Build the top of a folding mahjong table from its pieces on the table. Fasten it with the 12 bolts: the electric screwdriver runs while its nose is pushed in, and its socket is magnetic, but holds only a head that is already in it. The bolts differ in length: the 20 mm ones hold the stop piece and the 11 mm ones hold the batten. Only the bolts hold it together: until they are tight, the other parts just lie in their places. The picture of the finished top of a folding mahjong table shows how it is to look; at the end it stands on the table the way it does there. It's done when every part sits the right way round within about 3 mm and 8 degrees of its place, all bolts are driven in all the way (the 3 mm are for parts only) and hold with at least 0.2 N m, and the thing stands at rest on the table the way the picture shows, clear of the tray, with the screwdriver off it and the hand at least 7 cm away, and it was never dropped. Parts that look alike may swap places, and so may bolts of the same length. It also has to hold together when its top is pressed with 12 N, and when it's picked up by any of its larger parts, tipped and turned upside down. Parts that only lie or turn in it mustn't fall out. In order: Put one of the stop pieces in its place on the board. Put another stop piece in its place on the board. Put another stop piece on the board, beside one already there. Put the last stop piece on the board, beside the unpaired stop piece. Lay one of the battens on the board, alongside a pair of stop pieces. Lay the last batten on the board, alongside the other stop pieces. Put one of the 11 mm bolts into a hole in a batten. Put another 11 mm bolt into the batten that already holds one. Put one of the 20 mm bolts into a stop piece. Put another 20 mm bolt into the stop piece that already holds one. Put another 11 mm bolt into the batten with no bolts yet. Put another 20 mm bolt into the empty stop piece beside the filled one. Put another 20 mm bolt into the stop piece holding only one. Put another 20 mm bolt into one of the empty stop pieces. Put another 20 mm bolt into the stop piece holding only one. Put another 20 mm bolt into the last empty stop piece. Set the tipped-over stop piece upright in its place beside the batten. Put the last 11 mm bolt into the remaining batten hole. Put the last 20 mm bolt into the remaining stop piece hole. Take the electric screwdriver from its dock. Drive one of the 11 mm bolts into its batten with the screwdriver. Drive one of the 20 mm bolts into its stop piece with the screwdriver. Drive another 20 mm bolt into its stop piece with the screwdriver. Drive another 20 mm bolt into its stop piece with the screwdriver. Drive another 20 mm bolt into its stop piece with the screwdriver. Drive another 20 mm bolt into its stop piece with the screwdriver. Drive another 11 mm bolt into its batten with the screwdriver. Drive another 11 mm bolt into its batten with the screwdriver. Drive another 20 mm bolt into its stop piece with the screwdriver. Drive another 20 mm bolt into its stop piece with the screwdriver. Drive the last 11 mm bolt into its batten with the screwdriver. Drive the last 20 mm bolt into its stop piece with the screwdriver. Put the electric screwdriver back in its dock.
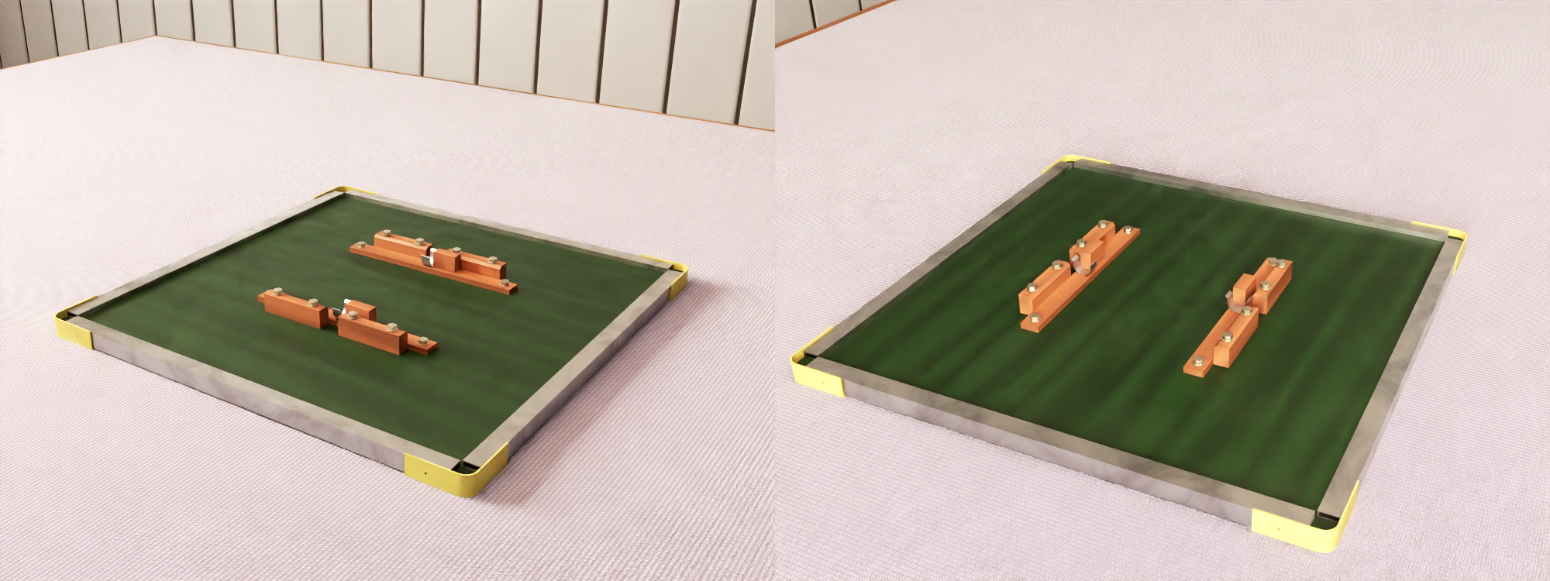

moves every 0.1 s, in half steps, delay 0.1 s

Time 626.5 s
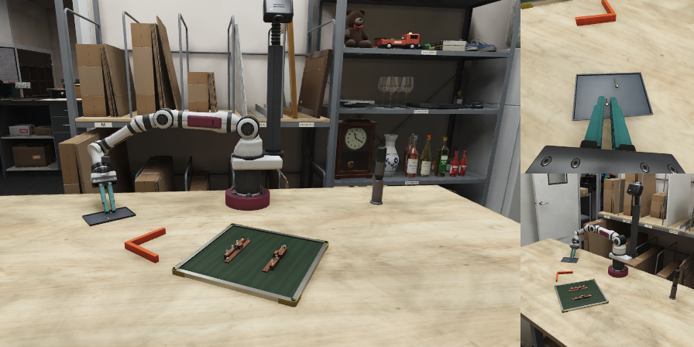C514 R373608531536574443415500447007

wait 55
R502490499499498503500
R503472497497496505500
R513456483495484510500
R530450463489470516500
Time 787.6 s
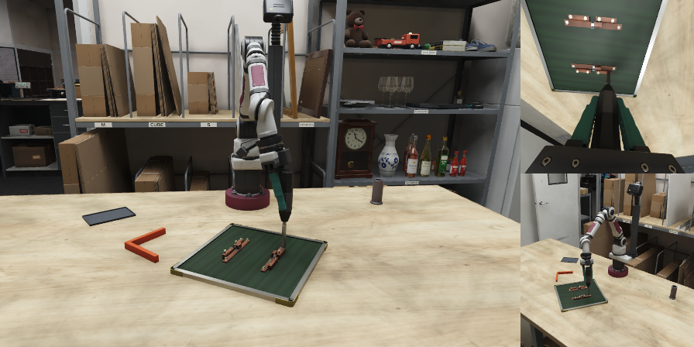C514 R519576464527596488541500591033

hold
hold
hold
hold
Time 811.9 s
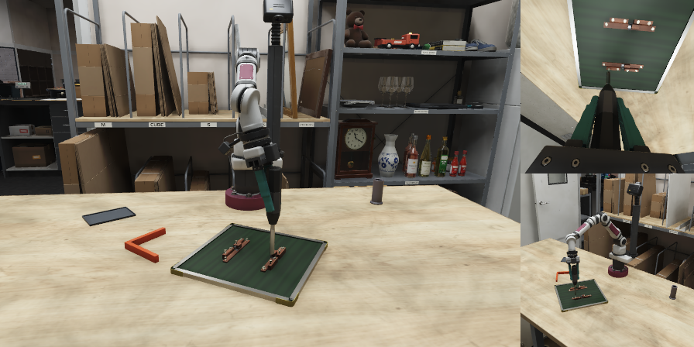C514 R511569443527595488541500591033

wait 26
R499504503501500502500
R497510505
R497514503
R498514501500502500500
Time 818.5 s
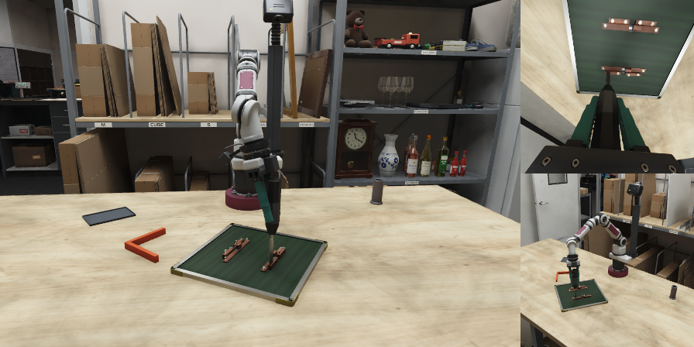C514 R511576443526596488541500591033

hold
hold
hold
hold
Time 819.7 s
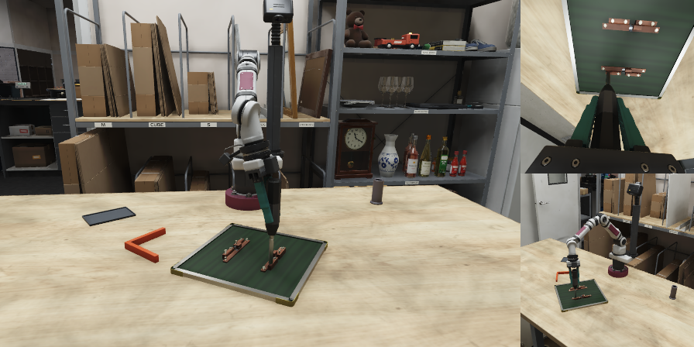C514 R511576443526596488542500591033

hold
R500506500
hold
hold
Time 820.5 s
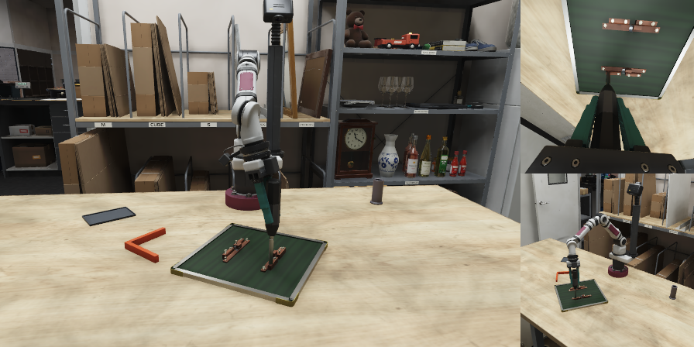C514 R511576443526596488541500591033

hold
hold
hold
hold
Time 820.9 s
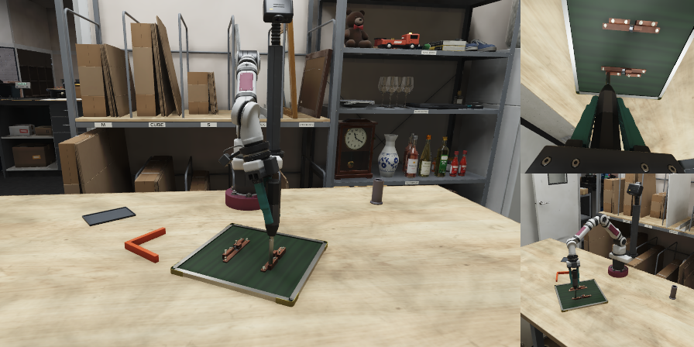C514 R511577443527596488541500591033

R500506500
hold
hold
hold
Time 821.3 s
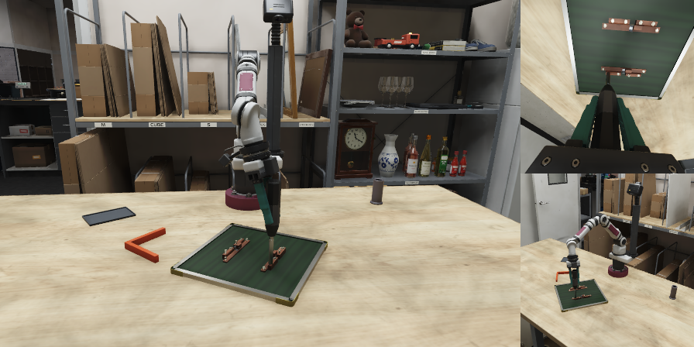C514 R511577443527596488541500591033

hold
hold
hold
R500502500
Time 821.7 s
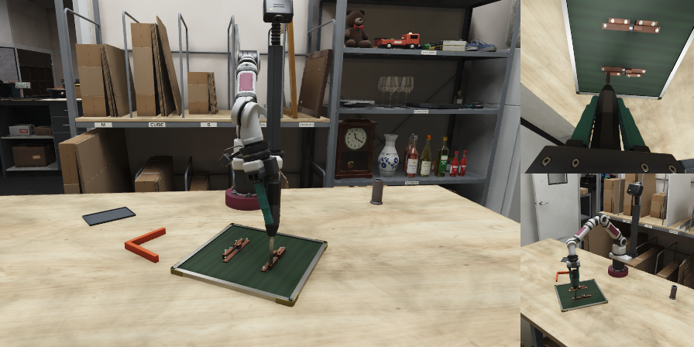C514 R511577443527596488541500591033

R496496499501500496500
R490492495505500490500
R482496491508500485500
R477498489508500480500
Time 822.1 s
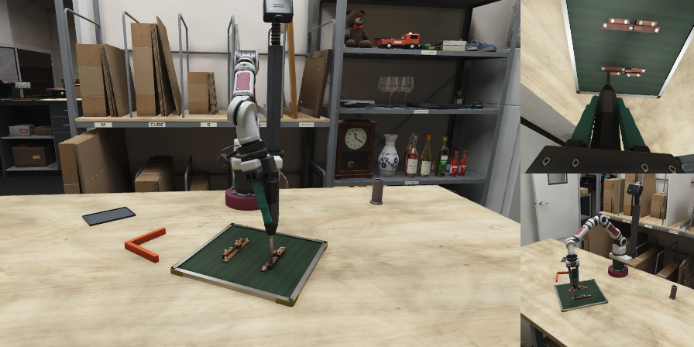C514 R510576443530595489541497591033

R473498488509500476500
R473500488509500478500
R475500489508502480500
R478502491506502481500
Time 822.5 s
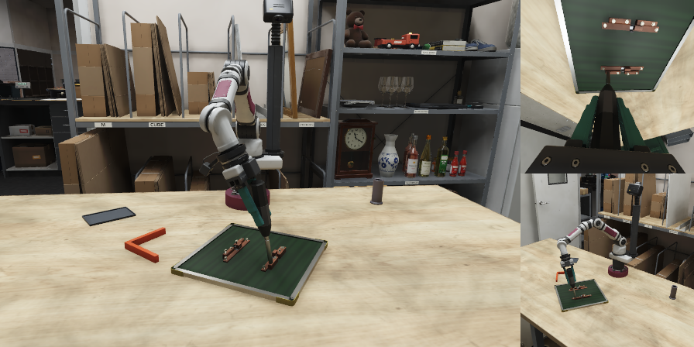C514 R505576441545589497539483591033

R480502492507500483500
R483502493507500483500
R485502492507500483500
R485504492506500485500
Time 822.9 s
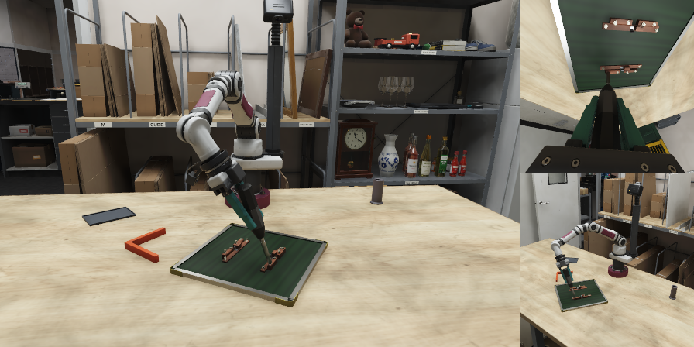C514 R501577439556583501537474589033

R492500496504500492500
R498490501
R504476501497500505500
R509468503494500513500
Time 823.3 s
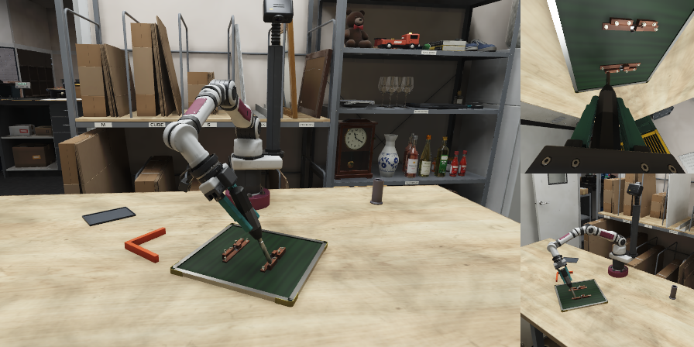C514 R499577438562579503535469589033

R516470505489500525500
R523476507486500532500
R525484506484500535500
R525494506486500534500
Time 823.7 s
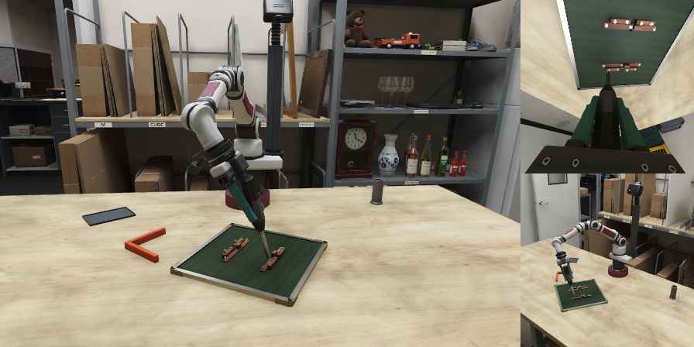C514 R502572439549587497539481590032

R523502507487500530500
R519502506489500523500
R509500503494500513500
hold
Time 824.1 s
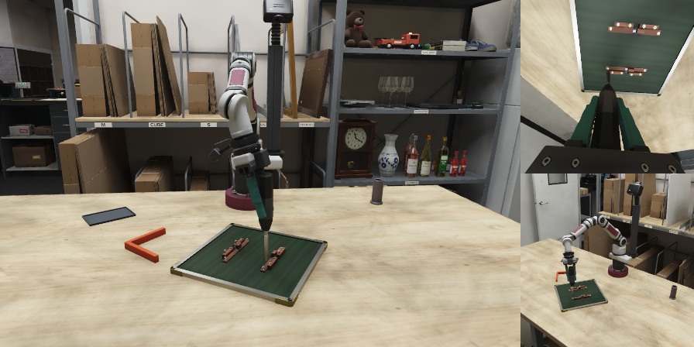C514 R507572440529595488542499591033

hold
hold
hold
hold
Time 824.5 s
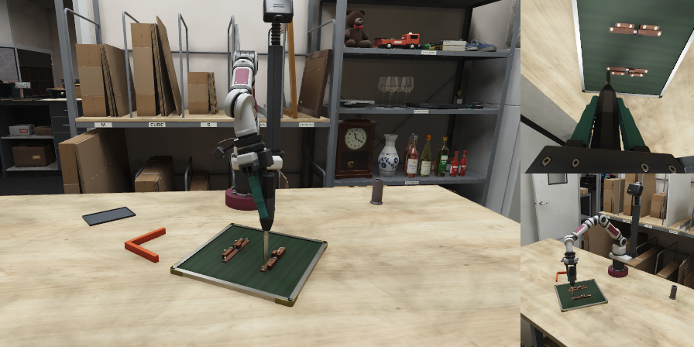C514 R507572440527596487541500591033

hold
hold
hold
hold
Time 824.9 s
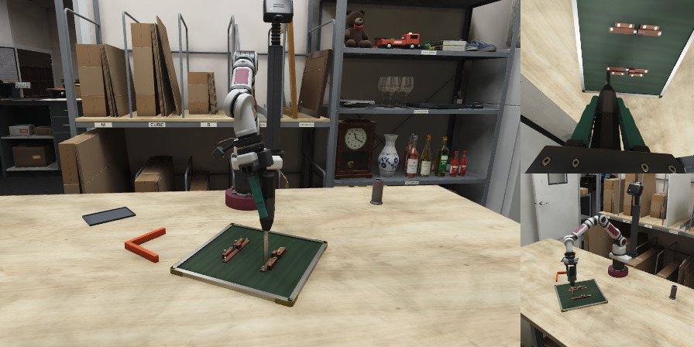C514 R507572440527595487541500591033

hold
hold
hold
hold
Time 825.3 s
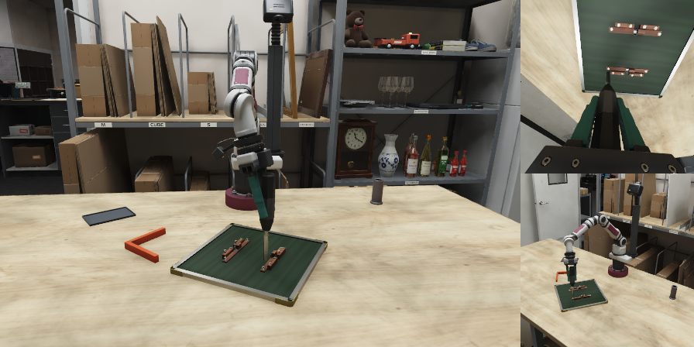C514 R507572440527595488541500591033

hold
hold
hold
hold
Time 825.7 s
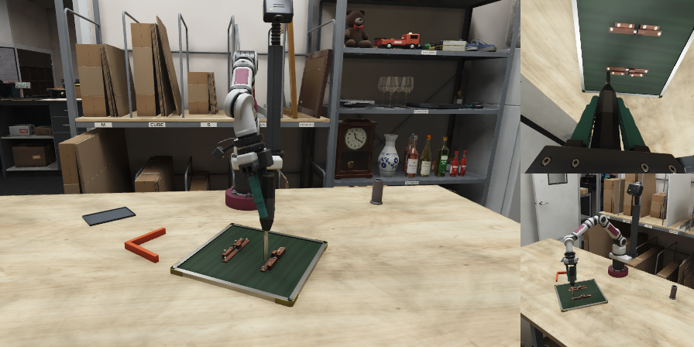C514 R507572440527595488541500591033

hold
hold
hold
hold
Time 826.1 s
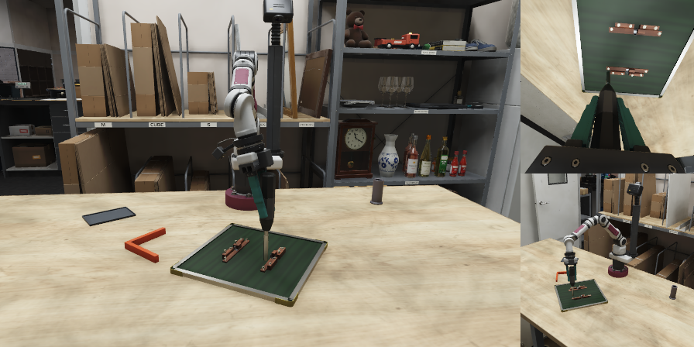C514 R507572440527595488541500591033

hold
hold
hold
hold
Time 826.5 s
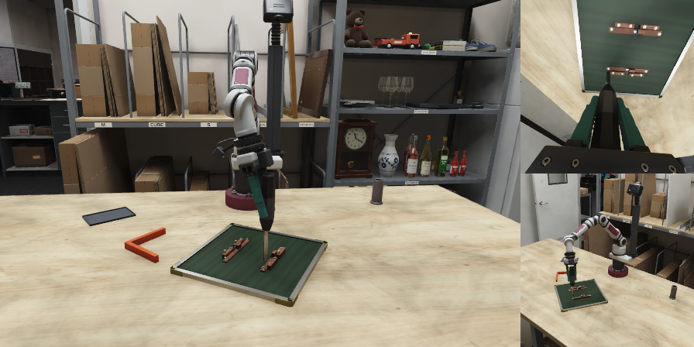C514 R507572440527595488541500591033

hold
hold
hold
hold
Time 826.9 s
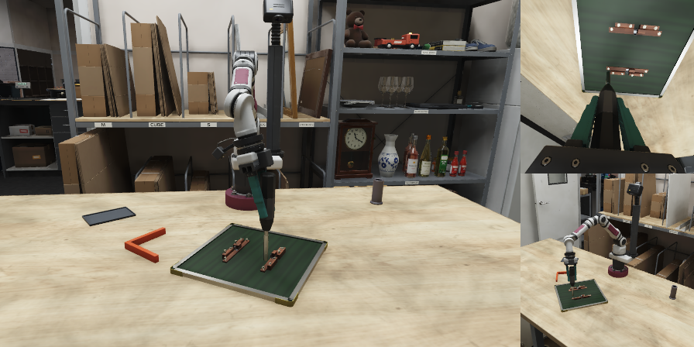C514 R507572440527595488541500591033

hold
hold
hold
hold
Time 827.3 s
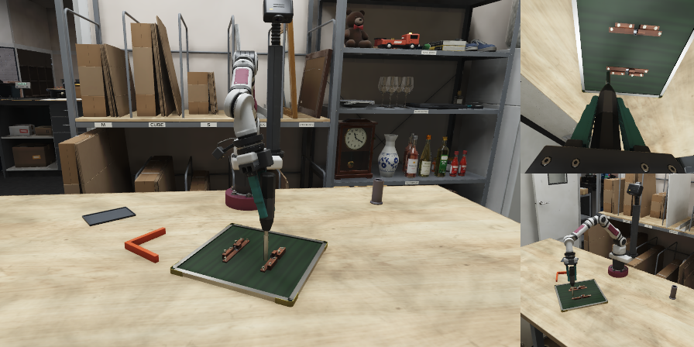C514 R507572440527595488541500591033

R496500501
R492506503
R492510503
R494514502
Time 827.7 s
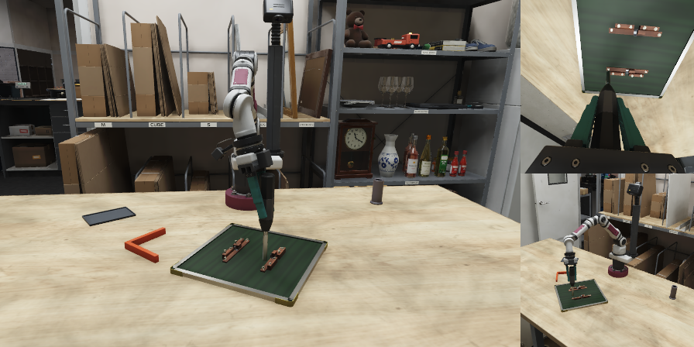C514 R507573440527595487541500591033

R498512501
R500510500
R500508500
R500506500
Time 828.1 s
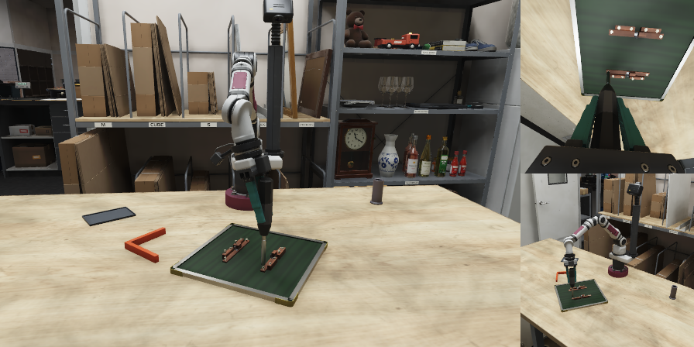C514 R506575441527596488541500591033

R500504500
R501504502
R501504502
hold
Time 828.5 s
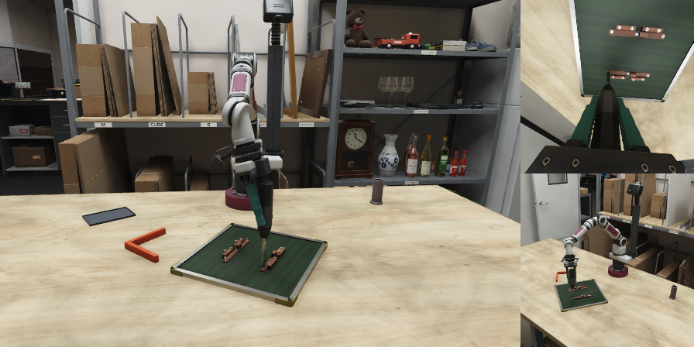C514 R506577441527595487541500591033

R500506500
R500508500
R498506501503500501500
hold
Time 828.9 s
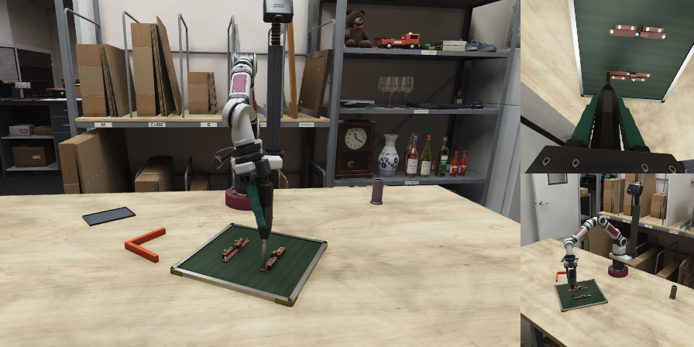C514 R506577441527595487541500591033

R500506500
hold
hold
hold
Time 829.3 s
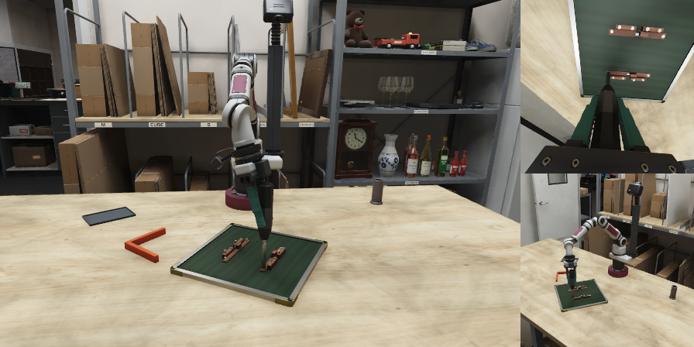C514 R506578440527596488541500591033

hold
hold
hold
R500506500
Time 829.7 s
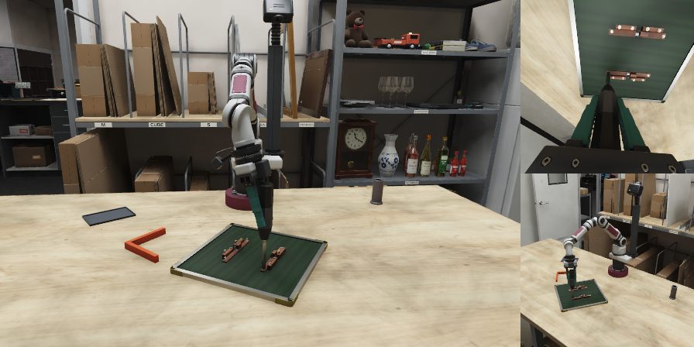C514 R506578440527596488541500591033

hold
hold
hold
hold
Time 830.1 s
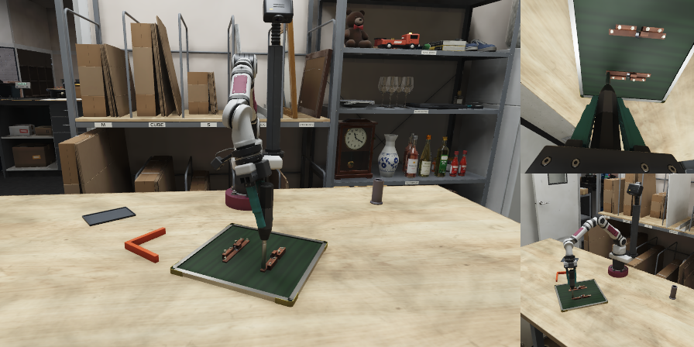C514 R506578440527596488541500591033

R499506503
hold
hold
R500506500
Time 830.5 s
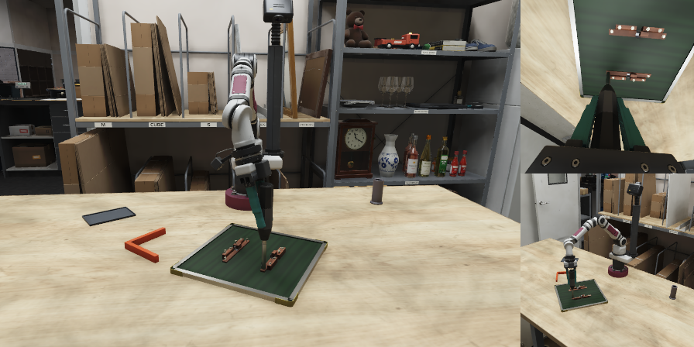C514 R506578441527595488541500591033

hold
hold
hold
hold
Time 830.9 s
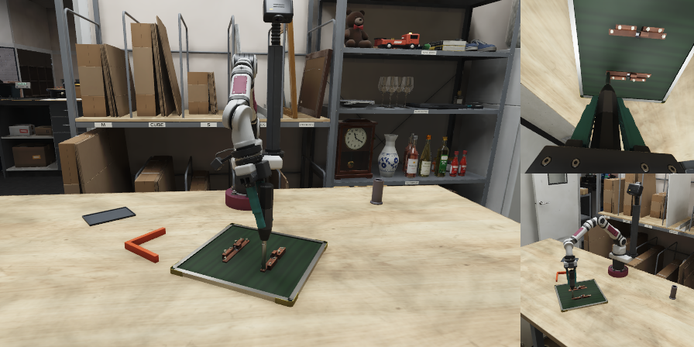C514 R506578440527596488541500591033

hold
hold
hold
R500506500
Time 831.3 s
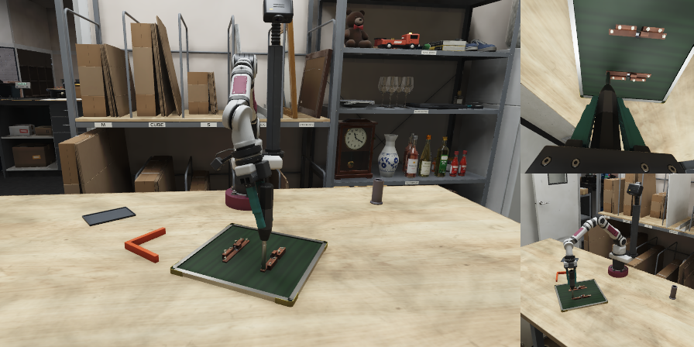C514 R506578440527596488541500591033

hold
hold
R499506503
hold
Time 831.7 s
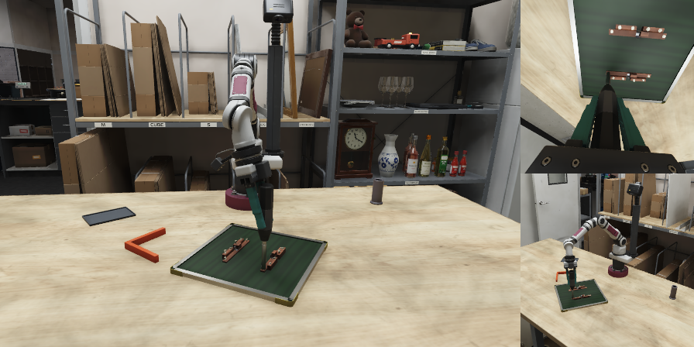C514 R506578440527596488541500591033

hold
R500506500
hold
hold
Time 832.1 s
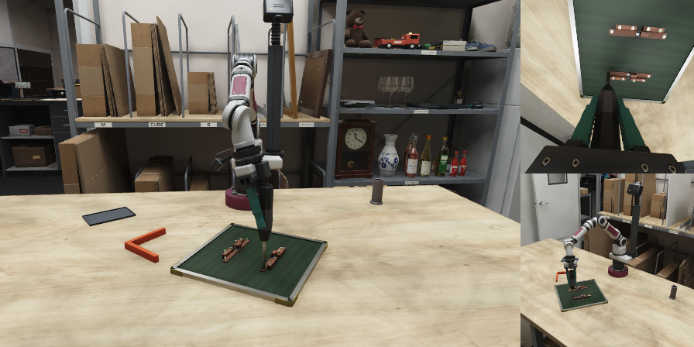C514 R506579440527596488541500591033

hold
hold
hold
hold
